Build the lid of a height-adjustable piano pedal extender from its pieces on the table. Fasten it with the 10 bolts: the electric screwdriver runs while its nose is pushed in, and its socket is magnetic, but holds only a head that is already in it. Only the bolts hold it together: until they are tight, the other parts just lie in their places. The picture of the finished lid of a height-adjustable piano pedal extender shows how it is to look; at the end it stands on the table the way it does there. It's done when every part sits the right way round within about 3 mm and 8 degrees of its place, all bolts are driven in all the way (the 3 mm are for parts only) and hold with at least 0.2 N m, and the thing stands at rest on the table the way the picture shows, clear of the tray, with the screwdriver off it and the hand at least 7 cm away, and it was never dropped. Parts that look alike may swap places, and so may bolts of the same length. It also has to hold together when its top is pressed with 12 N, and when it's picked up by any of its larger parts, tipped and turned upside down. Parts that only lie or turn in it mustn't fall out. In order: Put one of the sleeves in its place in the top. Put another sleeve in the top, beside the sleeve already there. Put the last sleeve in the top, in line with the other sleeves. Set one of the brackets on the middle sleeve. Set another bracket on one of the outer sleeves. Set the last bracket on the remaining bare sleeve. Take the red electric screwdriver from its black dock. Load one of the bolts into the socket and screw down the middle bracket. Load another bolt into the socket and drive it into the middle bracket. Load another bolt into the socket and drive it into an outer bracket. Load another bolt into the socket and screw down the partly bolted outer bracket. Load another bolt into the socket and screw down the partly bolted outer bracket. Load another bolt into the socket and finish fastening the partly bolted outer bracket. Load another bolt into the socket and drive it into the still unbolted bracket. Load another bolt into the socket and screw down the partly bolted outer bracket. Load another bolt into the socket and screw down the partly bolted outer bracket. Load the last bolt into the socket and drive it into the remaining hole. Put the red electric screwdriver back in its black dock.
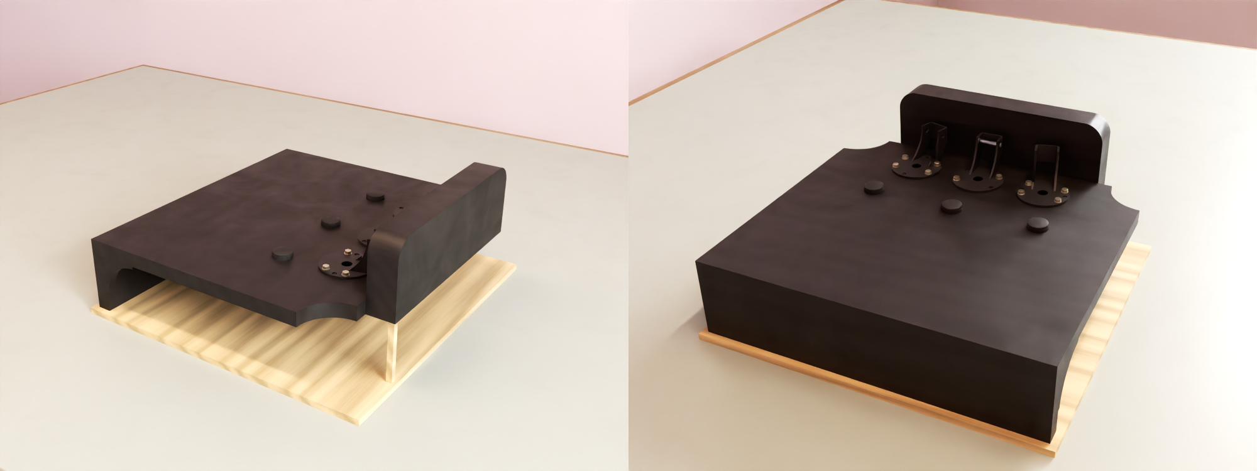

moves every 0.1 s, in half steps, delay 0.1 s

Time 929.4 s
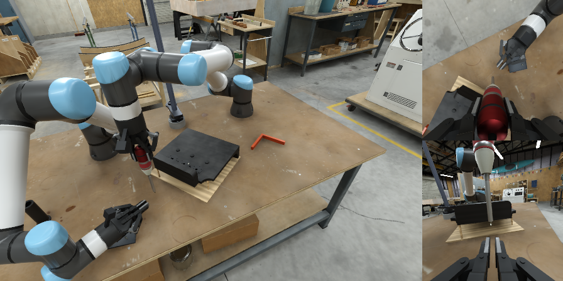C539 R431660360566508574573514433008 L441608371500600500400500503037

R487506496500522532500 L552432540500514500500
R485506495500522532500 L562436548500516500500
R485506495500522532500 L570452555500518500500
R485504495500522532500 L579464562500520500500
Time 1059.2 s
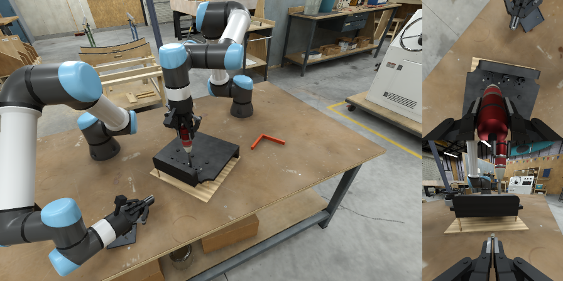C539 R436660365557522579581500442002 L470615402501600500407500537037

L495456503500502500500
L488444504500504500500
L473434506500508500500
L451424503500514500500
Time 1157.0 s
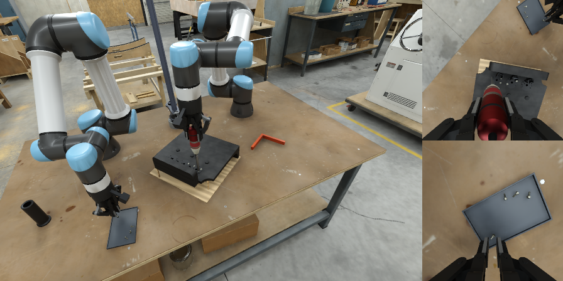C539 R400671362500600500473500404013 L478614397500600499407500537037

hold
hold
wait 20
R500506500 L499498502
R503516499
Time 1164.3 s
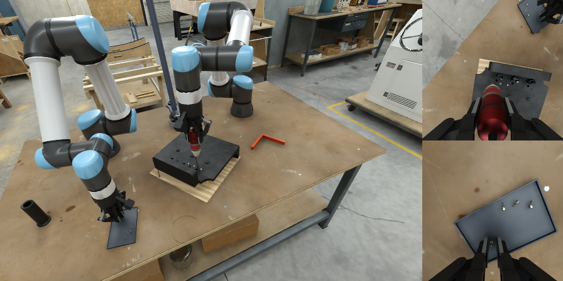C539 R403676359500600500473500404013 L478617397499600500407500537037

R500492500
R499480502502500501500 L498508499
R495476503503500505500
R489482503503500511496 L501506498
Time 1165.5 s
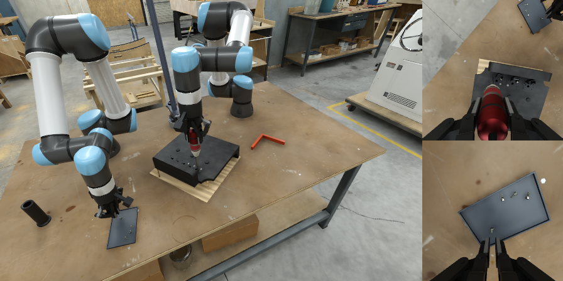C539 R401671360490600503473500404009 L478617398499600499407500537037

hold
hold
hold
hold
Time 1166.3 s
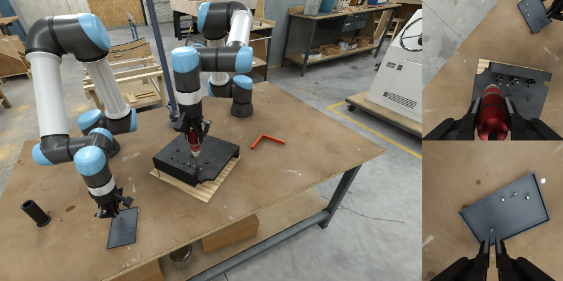C539 R401671360490600503473500404009 L478617398499600499407500537037

hold
hold
hold
L502506501
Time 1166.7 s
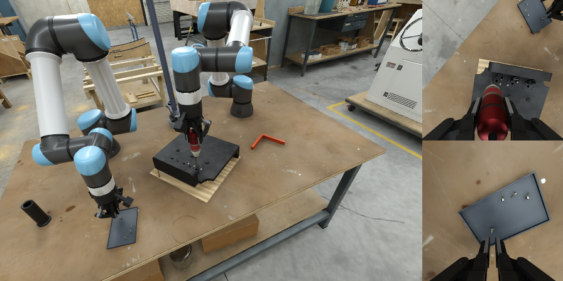C539 R401671360490600503473500404009 L478617398499600499407500537037

hold
hold
hold
hold
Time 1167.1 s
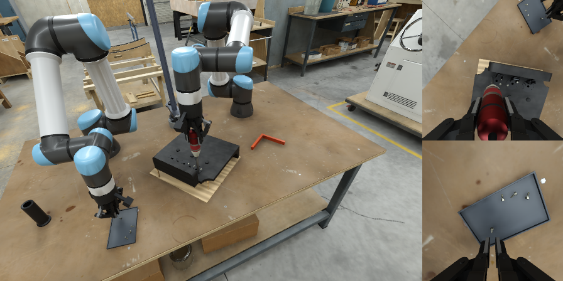C539 R401671360490600503473500404009 L478617398499600499407500537037

hold
hold
hold
hold
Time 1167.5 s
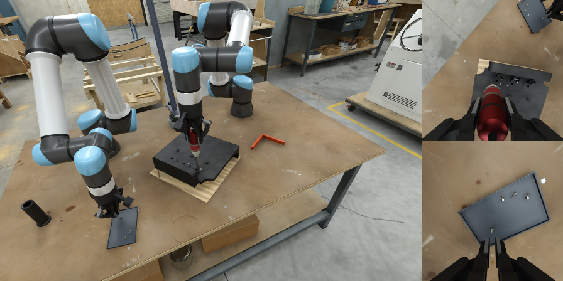C539 R401671360490600503473500404009 L478617398499600499407500537037

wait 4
L502508501
hold
L500508500
hold
hold
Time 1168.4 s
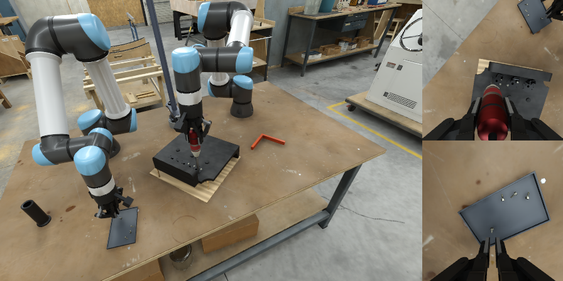C539 R401671360490600503473500404009 L478618397499600499407500537037

hold
hold
hold
L499508502
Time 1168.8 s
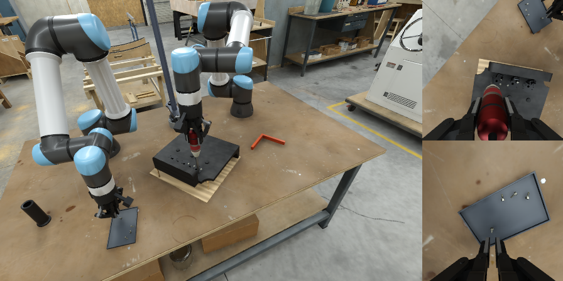C539 R401671360490600503473500404009 L478618397499600499407500537037

hold
hold
hold
hold
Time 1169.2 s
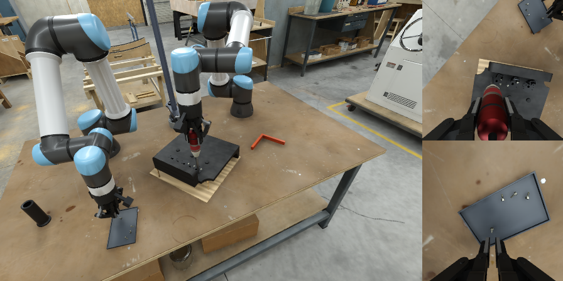C539 R401671360490600503473500404009 L478618398500600499407500537037

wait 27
L500508500
L500510500
hold
hold
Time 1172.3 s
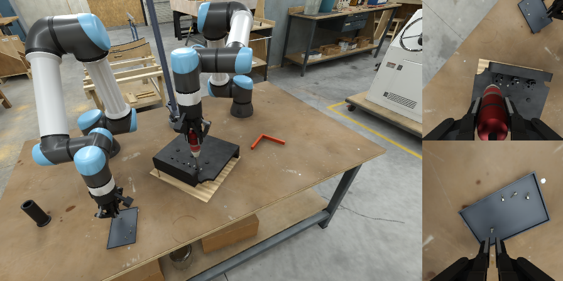C539 R401671360490600503473500404009 L478618397500600499407500537037

hold
hold
hold
hold
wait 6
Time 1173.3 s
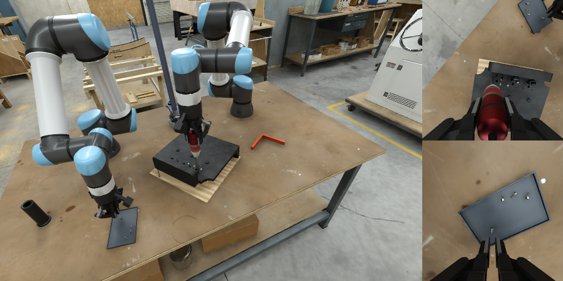C539 R401671360490600503473500404009 L478618397500600499407500537037

hold
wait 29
L500504500
L499496502
L499490502
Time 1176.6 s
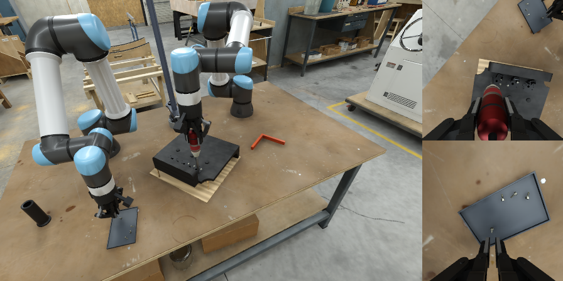C539 R401671360490600503473500404009 L478617397500600499407500537037

L500488500
L500486500
hold
hold
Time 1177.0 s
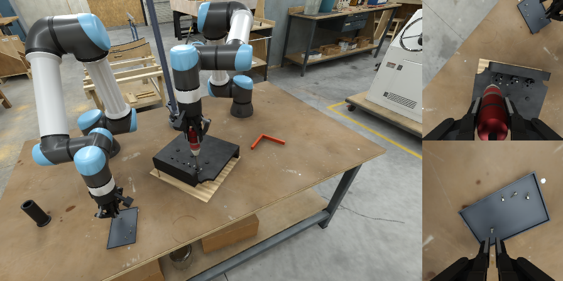C539 R401671360490600503473500404009 L478616398500600499407500537037

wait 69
R500502500
R502506501
R502510501
R501510503
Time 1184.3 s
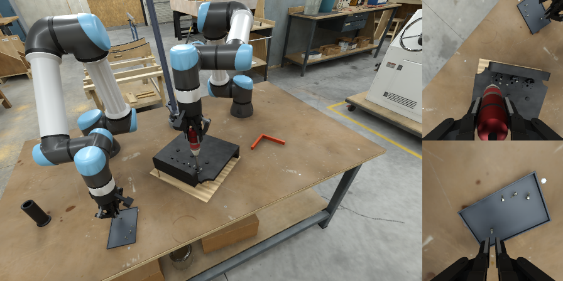C539 R401672360490600503473500404009 L478616398500600499407500537037

R499510502
R500510500
R502510501
R502508501
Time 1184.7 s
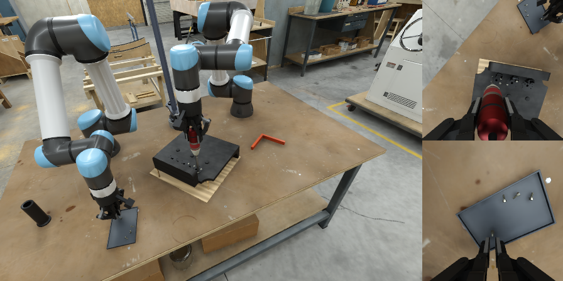C539 R401674360490600503473500404009 L478616398500600499407500537037

R499508502
R499506502
R500506500
R500504500
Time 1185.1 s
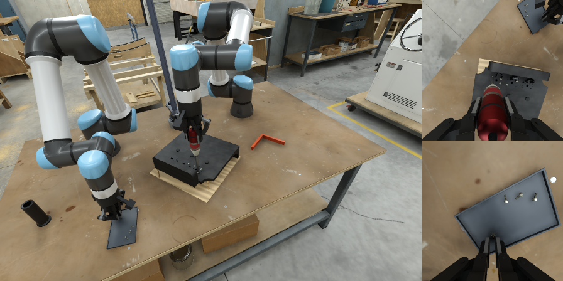C539 R401676360490600503473500404009 L478616398500600499407500537037

hold
R500502500
hold
R500502500
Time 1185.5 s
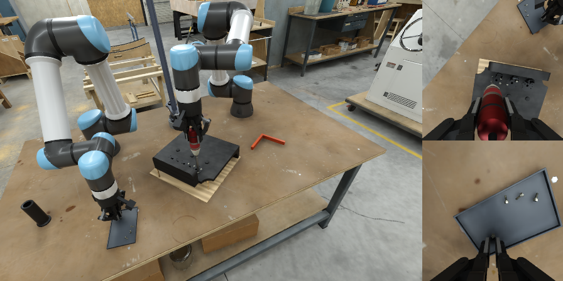C539 R401676360490600503473500404009 L478616398500600499407500537037

hold
R498502499
R498502499
R500500500
hold
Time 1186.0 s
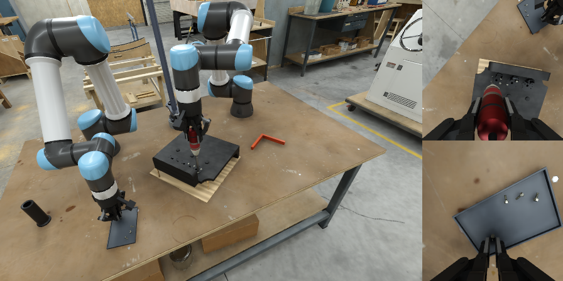C539 R401677360490600503473500404009 L478616398500600499407500537037

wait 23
R500500500501500498500
R498500499498500493500
R498500499497500491500
hold
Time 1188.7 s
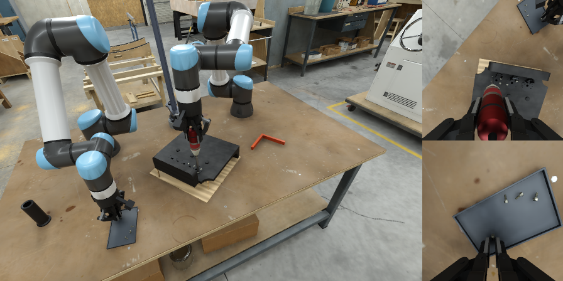C539 R401677360495600501473500404009 L478616398500600499407500537037

hold
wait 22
R500500500500500500491
hold
hold
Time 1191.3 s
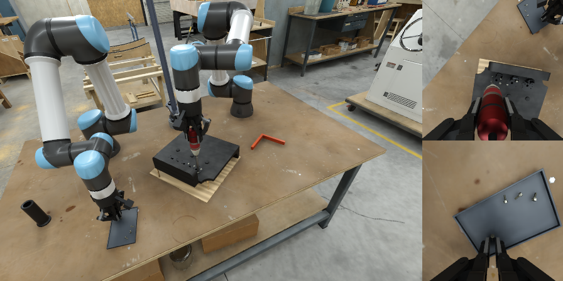C539 R401677360495600501473500404001 L478616398500600499407500537037

hold
hold
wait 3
R500500500500500500506
hold
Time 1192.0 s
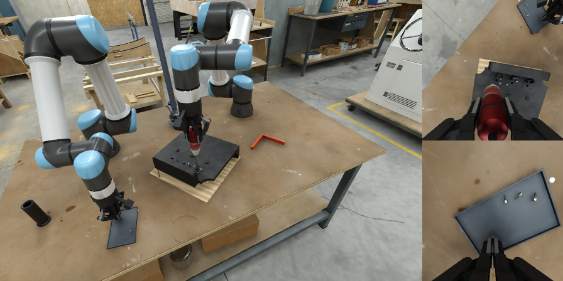C539 R401677360495600501473500404002 L478616398500600499407500537037

hold
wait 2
R500494500
R500484500
R501476498
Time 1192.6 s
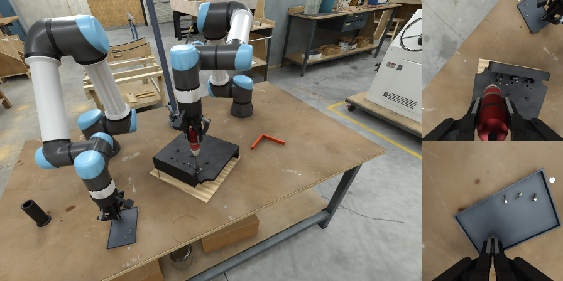C539 R401676360495600501473500404002 L478616398500600499407500537037

R503476499
R503484499
hold
hold
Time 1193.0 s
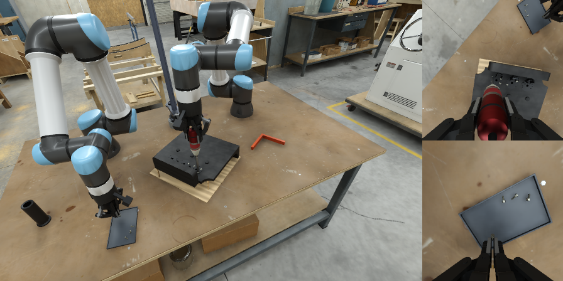C539 R401672360495600501473500404002 L478616398500600499407500537037

hold
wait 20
R500496500 L500494500
R502486501501498496500 L500480500
R504478499502496492500 L496464499
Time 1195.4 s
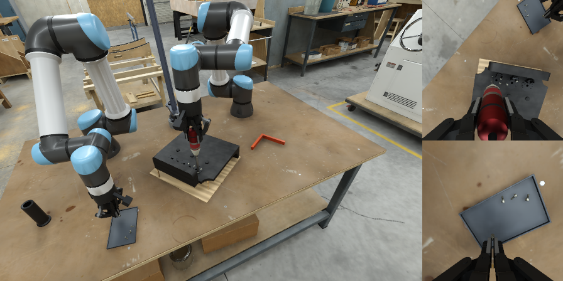C539 R401671360495600501474500404002 L478615398500600500407500537037

R511484497507490485500 L489450501500502500500
R518492497510482476500 L477442505500506500500
R522496497509480472500 L458432507500512500500
R522496497510480470500 L439426507500518500500
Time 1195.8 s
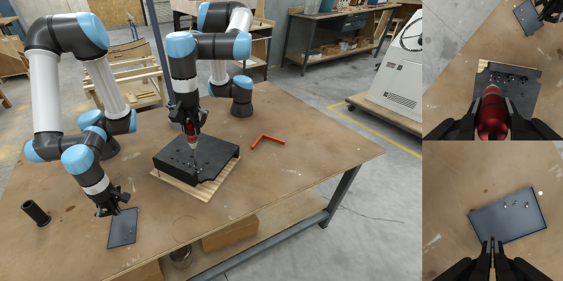C539 R404668360508599506483508402002 L474604398500600499408500540037

R522496497512478470500 L427426503500522500500
R521494499512478470500 L423432498500526500500
R521494501512480470500 L422446489502530501500
R523494499510480470500 L423462477502532501500
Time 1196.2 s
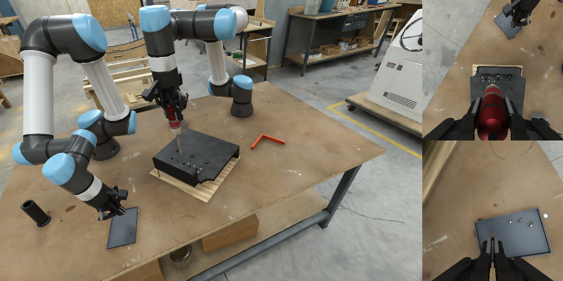C539 R409667359527595517502517401002 L459589399500600499417501556037

R523496499511480468500 L429492460502534501500
R523496499512478470500 L436522445500534500500
R521496501512478470500 L448552434500532500500
R519496500512480470500 L463564433499528502500
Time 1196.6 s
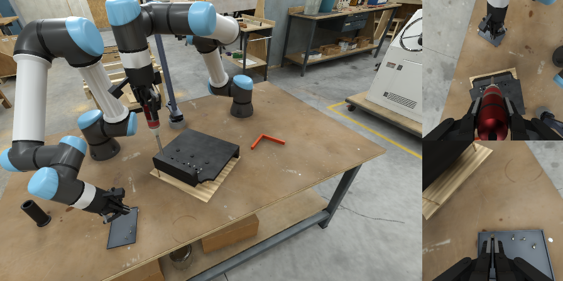C539 R414666359544585529522522405002 L444589389500600500433500575037

R521496499513480468500 L479572430499526502500
R522496497512478470500 L490570434499520502500
R520494498512478470500 L493564445500516500500
R520494498512478470500 L495554458500512500500
